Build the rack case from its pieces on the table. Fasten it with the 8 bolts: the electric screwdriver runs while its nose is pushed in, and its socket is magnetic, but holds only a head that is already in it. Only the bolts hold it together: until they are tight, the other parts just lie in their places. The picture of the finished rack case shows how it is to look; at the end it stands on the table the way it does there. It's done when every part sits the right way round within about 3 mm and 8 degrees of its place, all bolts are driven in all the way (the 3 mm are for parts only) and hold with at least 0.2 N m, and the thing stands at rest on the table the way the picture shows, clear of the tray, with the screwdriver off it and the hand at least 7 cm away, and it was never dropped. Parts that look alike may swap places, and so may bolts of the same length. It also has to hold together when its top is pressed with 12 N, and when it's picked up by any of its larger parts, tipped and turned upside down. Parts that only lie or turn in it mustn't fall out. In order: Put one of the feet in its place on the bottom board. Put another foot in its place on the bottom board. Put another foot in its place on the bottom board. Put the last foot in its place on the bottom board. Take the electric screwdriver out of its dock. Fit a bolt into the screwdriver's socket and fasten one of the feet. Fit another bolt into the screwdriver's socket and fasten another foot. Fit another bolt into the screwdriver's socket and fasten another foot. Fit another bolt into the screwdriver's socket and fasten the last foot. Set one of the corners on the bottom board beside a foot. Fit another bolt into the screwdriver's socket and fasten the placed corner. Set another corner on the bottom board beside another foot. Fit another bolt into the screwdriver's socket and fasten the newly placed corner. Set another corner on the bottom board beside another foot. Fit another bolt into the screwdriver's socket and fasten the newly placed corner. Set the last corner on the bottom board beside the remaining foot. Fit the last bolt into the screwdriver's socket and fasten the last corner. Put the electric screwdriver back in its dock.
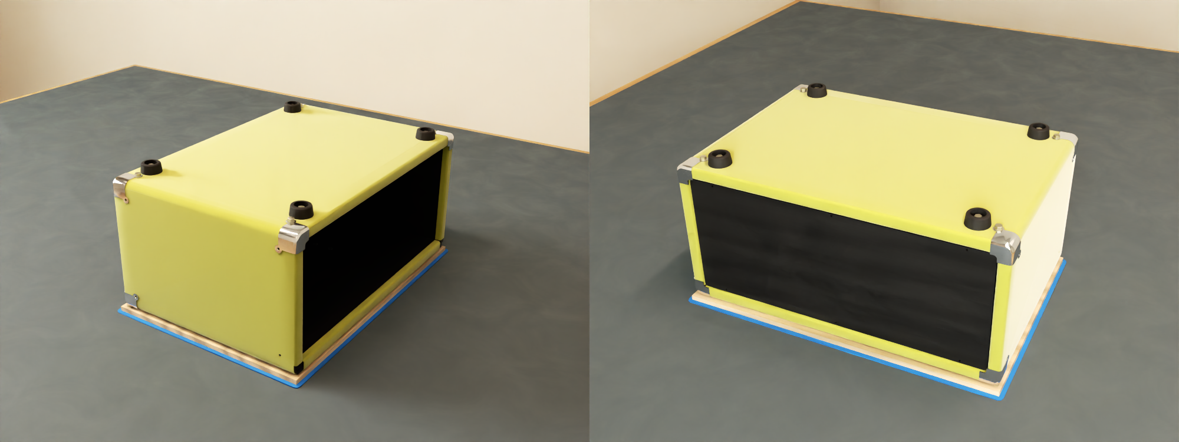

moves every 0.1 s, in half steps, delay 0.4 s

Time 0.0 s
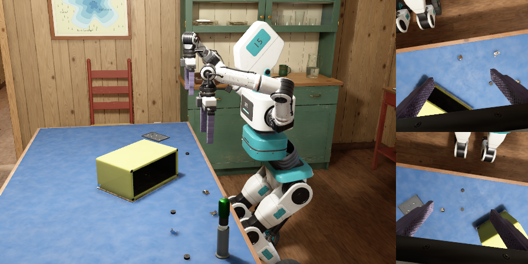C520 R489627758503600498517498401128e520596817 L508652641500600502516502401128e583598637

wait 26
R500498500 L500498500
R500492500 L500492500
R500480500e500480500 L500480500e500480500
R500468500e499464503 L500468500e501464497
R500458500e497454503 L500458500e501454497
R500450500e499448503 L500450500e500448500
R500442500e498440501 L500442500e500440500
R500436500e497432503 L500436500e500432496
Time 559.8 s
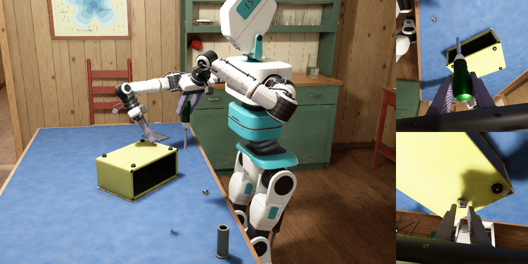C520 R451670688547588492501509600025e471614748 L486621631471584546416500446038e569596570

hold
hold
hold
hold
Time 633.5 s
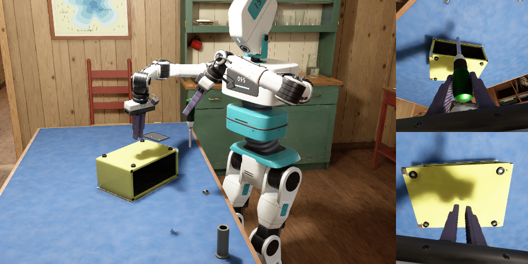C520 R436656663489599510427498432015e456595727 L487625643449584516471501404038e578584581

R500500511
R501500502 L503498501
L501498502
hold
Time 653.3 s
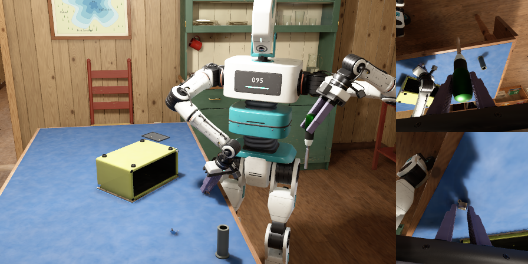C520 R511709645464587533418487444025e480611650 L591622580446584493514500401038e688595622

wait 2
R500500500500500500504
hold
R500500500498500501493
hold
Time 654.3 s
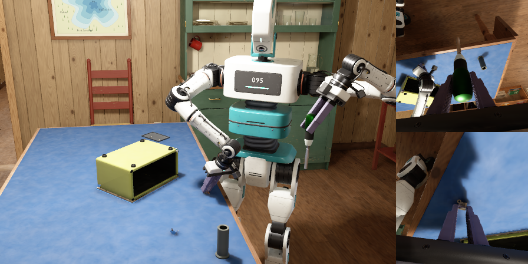C520 R511709645464587533418486445019e480611650 L591622580446584493514500401038e688595622

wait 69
R500498500
R500494500
R498488501
R498480501
R492472497499506503500
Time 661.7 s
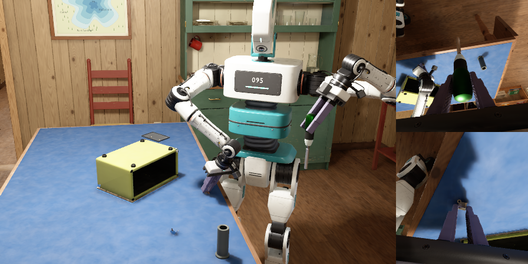C520 R511709645464587533418486445018e480611650 L591622580446584493514500401038e688595622

R484468494495516504500
R473468492489528509504
R462468488484538513500e470468517
R452472484482548514500 Le499506498
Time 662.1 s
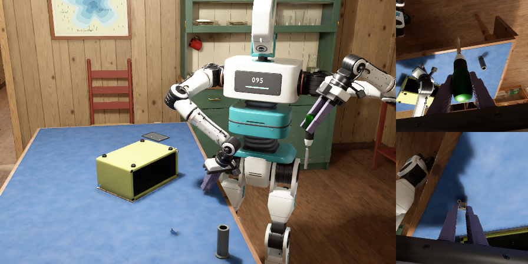C520 R510705644464587533417485447018e478608651 L591622580446584493514500401038e688595622

R444476481479556516500e463472525
R442476482479558518500
R443474479479558518500
R446476480480560520500
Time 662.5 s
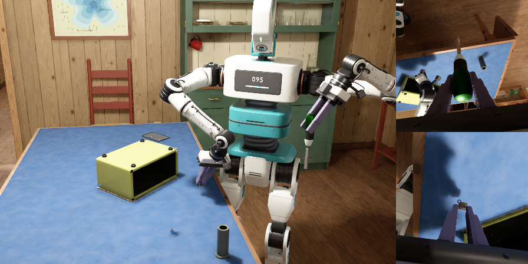C520 R503698641466588533407473474018e471602655 L591622580446584493514500401038e688595622

R446476482480560520500
R446476482479558518500e476478526
R448476481481558517500
R450476480481560517500
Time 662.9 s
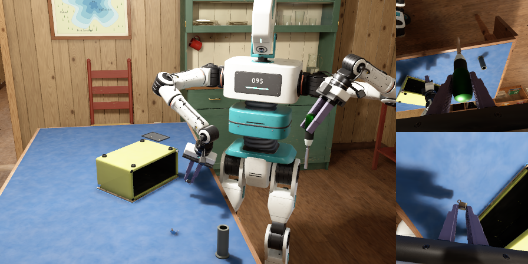C520 R490693637469589534411460522018e464597661 L591622580446584493514500401038e688596622

R451474482483560516500
R451476482484560518500e486484519
R451476482484560518500
R451478482486560517500
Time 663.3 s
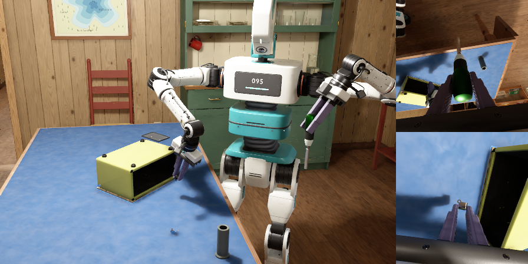C520 R479688632473590534437457564018e459594666 L591622580446584493514500401038e687597622

R453478483485562515500
R454478485485562515500e494488511
R454480485487560516500 Le501496502
R456480484489562516500
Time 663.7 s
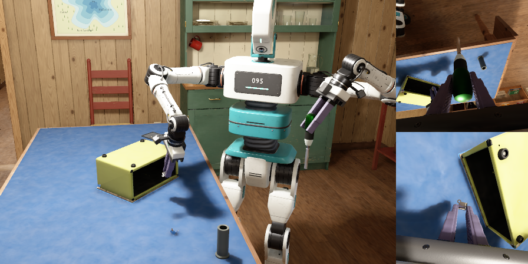C520 R468683627477591534479461590018e456591670 L591622580446584493514500401038e688596622

R456480484489562516500
R457484486489562516500
R459484485489562516500
R461486486489562516500
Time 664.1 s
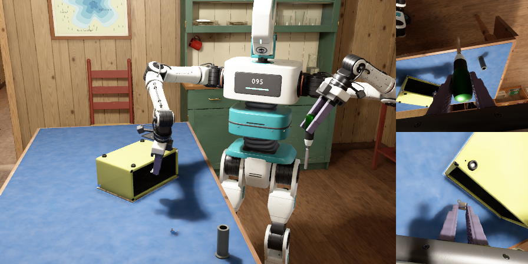C520 R457678623483592535528471591018e455589672 L591622580446584493514500401038e688596622

R462486488491562515500e503496497
R465486489491562515500
R467488488491562515500
R467492490493562514500
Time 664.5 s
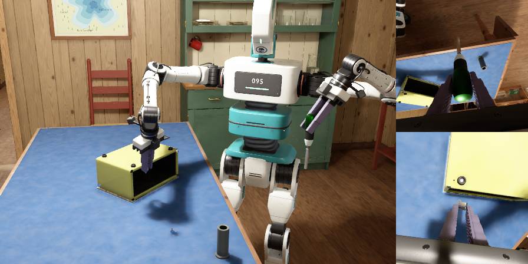C520 R448675619489593534570483569018e455590672 L591622580446584493514500401038e688596622

R468494492495562513500
R473496492495564513500e508502488
R478498494495564513500 Le499504498
R480502498496562515500
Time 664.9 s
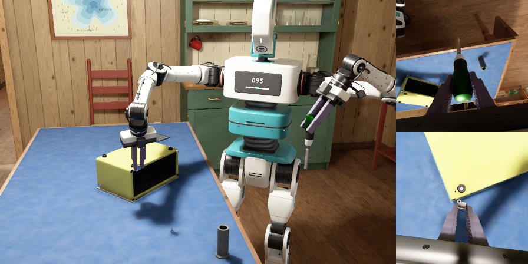C520 R439672617495595532596495529018e455590671 L591622580446584493514500401038e688596622

R483506501497562512500
R490508502498556510500
R495510504500546509500
R497508503499532507500
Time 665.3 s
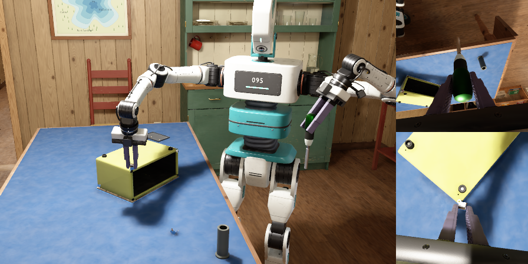C520 R433672616501596530598505480018e457591669 L591622580446584493514500401038e688596622

R499506503499520503500
R501504502498510501500
hold
R500500500500500500500
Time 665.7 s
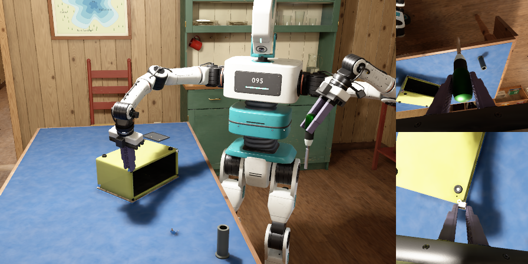C520 R431674617504596527584511448018e456593670 L591622580446584493514500401038e688596622

hold
hold
hold
hold
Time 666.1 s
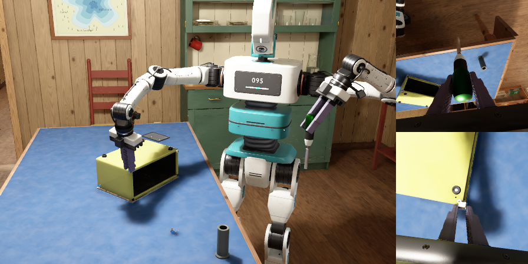C520 R431674618505596527582511444018e456593670 L591622580446584493514500401038e688596622

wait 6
R499500503
R500502504
R498506505501500502500
R497508508503500501500
R498508510
R498508510
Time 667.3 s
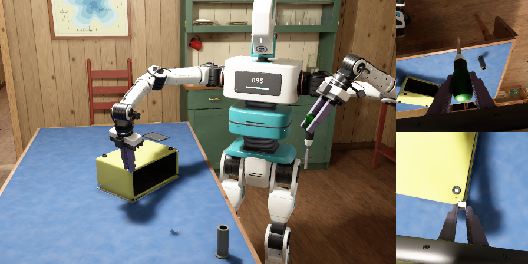C520 R431674618505596527582511444018e455593671 L591622580446584493514500401038e688596622

R497508508
R498506505
R501504502
R500504500501500502500
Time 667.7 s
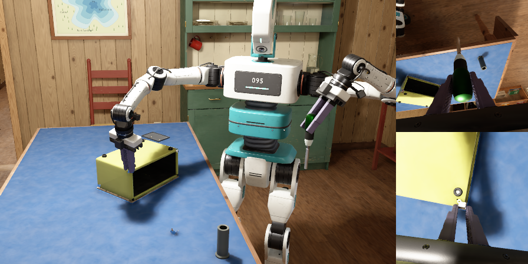C520 R431676620505596528582512444018e455594671 L591622580446584493514500401038e688596622

hold
hold
hold
hold
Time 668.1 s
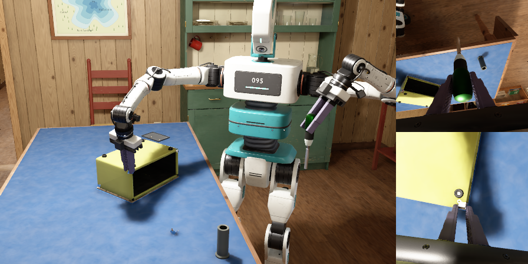C520 R431677620505596528582513444018e455594672 L591622580446584493514500401038e688596622

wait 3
R500502500500500500514
hold
R500502500499500498510
hold
R498500501
hold
hold
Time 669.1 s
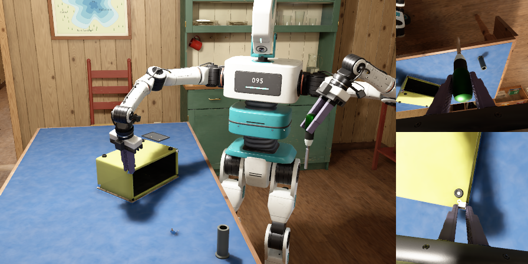C520 R431677620504596529582513444030e455595671 L591622580446584493514500401038e688596622

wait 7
R500498500
R499496498500498500500
R498494496495488498500
R499492492489474494500
R495492489485460491500
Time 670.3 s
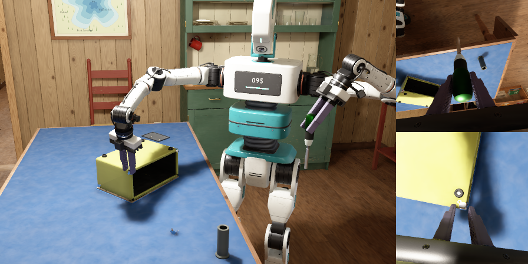C520 R431677620505596528582512444028e455595671 L591622580446584493514500401038e688596622

R494496487483450490500
R494498485479446492500
R493498483478444494500
R494500485481448495500
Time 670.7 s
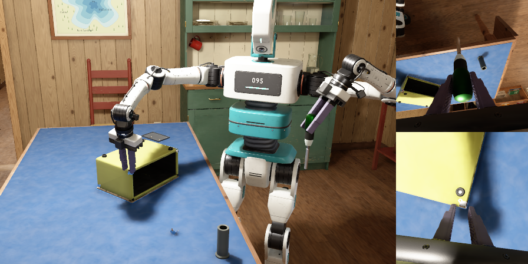C520 R430676619504597524589507455028e452593675 L591622580446584493514500401038e688596622

R495504489484456498500
R497510493488468498500
R499516498493484499500
R498516501497494499500e499500503
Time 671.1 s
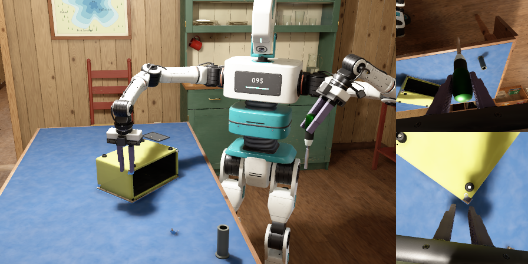C520 R429675615502599510600498495028e448593683 L591622581446584493514500401038e688596622

R498512501
R500506500
hold
hold
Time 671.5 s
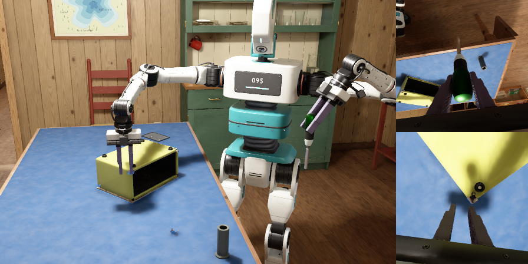C520 R429678614502600503599497515028e446594686 L591622580446584493514500401038e688596622

hold
hold
hold
hold
hold
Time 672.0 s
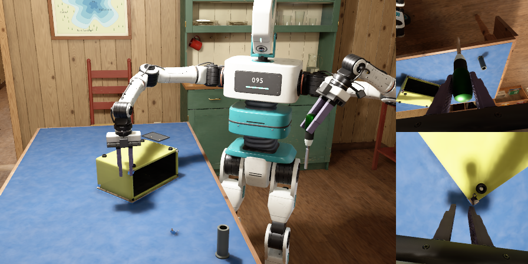C520 R429679614502600503599497516028e446594686 L591622580446584493514500401038e688596622

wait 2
R499500503
R498500505
R499500507
R498500505
R498500505
R498500505
R498500505
R496502506
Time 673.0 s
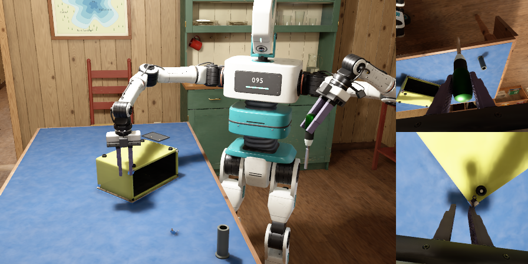C520 R428679615502600503599497516028e446594687 L591622580446584493514500401038e688596622

R496502506
R498502505501500502500
R498502505
hold
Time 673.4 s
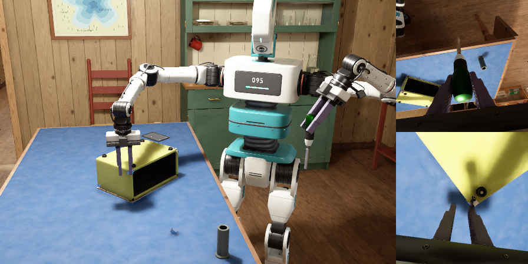C520 R428679616502600503599497516028e445594688 L591622580446584493514500401038e688596622

hold
hold
hold
hold
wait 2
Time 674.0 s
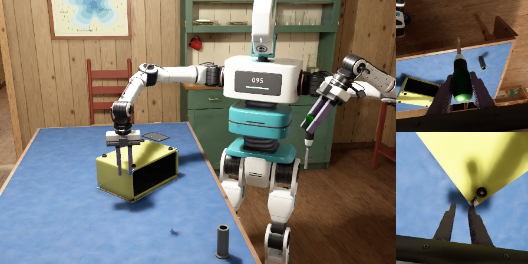C520 R428679616502600502599498515028e445594688 L591622580446584493514500401038e688596622

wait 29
R499502503
R500500500
R501496497
R503488492
R504474489
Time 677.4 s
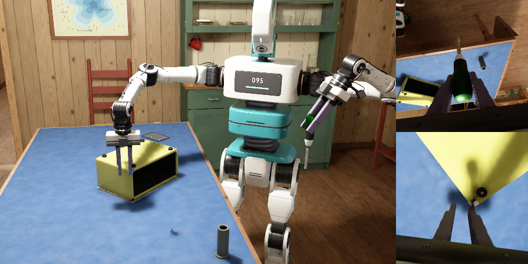C520 R428679616502600502599498515028e445594688 L591622580446584493514500401038e688596622

R502458490
R501448493
R501444497
R500448500
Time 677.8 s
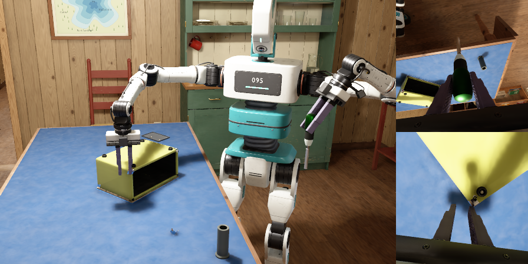C520 R428677615502600503599498516028e446593687 L591622580446584493514500401038e688596622

R501460502
R500476500e504484500
hold
R500498500
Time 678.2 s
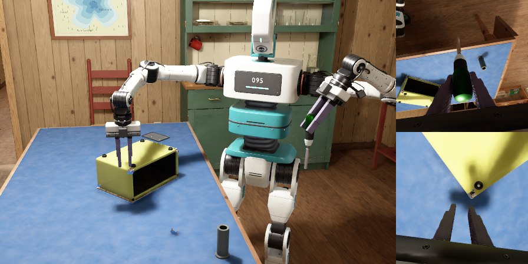C520 R428666613502600503599498516028e446589688 L591622580446584493514500401038e688596622

hold
hold
hold
R499502503 B500500497
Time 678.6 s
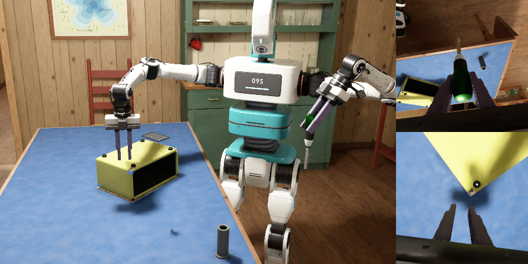C520 R428661613502600503599498516028e447587688 L591622580446584493514500401038e687596622

R493500509500502500500 L494498501500502500500 B500500489
R484500524500506500500 L480498498500504500500 B500500479
R477500538499508498500 L466498497500508500500 B500500468
R475502548499508498500 L461498500500508500500 B500500458
R478500549500508500500 L460498502500508500500 B500500449
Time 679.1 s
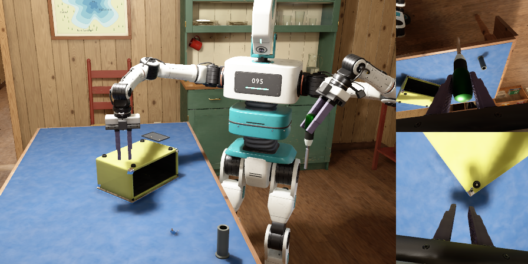C520 R428661615502600503599498515028e446587690 L590622580446584493513500401038e686596620

R481500547500508500500 L462498503500508500500 B500500441
R484500544500508500500 L467498504498508501500 B500500435
R489500540500506500500 L471498504498506501500e477492488 B500500430
R493500534500506500500 L476498506500504500500 B500500426
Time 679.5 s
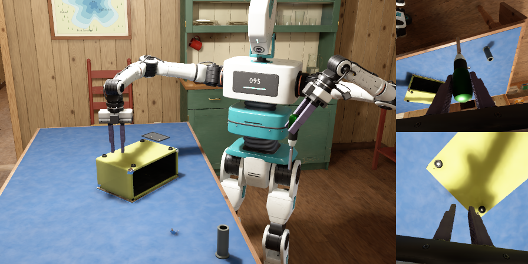C520 R414661641502600503600498498028e443587716 L569622580446584502497501400038e668596602

R497500528 L482498508500504500500 B500500423
R501500522502502499500 L487500506 B500500421
R499498513500502500500 L493498503498502501500 B500500422
R500500504500502500500 B500500425
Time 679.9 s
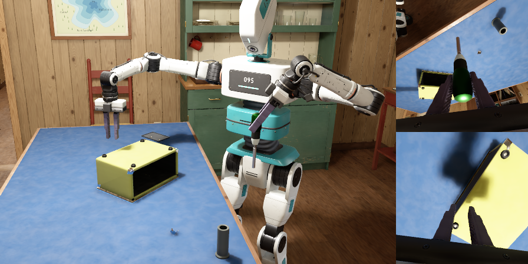C520 R403661685503600502596498473028e449588752 L536622587448584516471501404038e637595583

R499500494 L506496498 B500500428
R498500486502498499500 L510498493500498500500 B500500433
R498498479500496500500 L513498490500496500500 B500500439
R494498472500494500500 L517498488501494502500 B500500446
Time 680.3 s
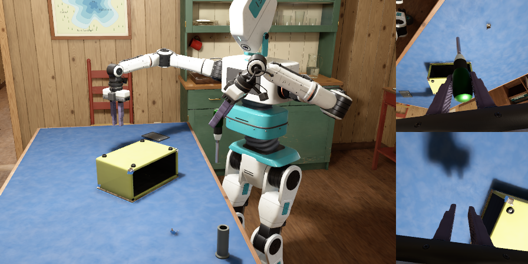C520 R403661732503600501586498448028e464588784 L507622602454584529447500415038e604595572

R490500467500494500500 L521498482501494502500 B500500455
R487500460500494500500 L523498477502494499500 B500500465
R485500454500492500500 L526498474502492499500 B500500474
R481500451500492500500 L527498473500492500500 B500500485
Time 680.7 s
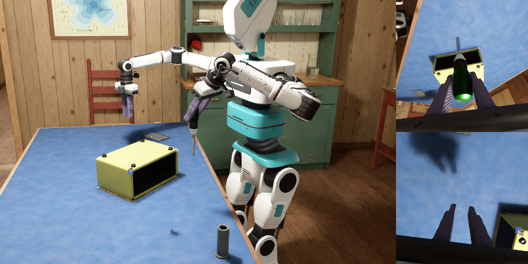C520 R411661762503600500575498434028e479588801 L489622616460584536433500426038e581595569

R482500449500492500500 L529498472500492500500
R483498451501490502500 L527500473500492500500
R486498462e484492468 L522500480500492500500
R492500482500496500500 L513498490e515498500
